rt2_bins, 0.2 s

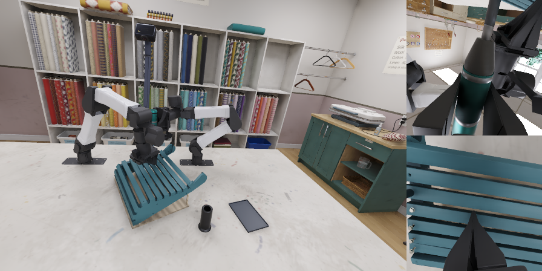R 244 76 106, -12 11 -99, 69 72 0, 0. L 158 51 227, 76 -65 -8, 65 76 -1, 37. Camera 990 135 556, -91 18 -37, 15 98 11

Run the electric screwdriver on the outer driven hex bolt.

0 128 128 128 128 128 128 255 128 128 128 128 128 128 162
